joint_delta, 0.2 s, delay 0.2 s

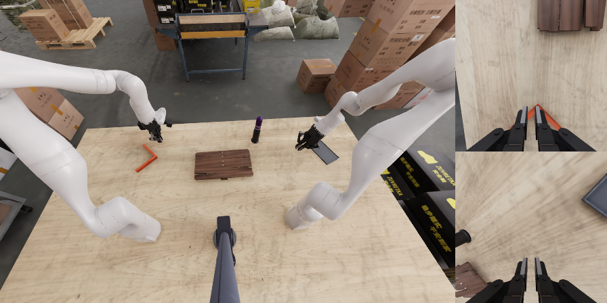R joints -47 39 -20 109 -9 46 6, 417 -444 73, -1 39 -92, -51 -79 -33, 11. L joints -34 37 -56 106 36 57 52, 470 304 151, 0 0 -100, -100 0 0, 11. Camera -89 -5 814, 56 -4 -83, -7 -100 0

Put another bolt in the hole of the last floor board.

R581495659426507517256500 L500500500500500500500500
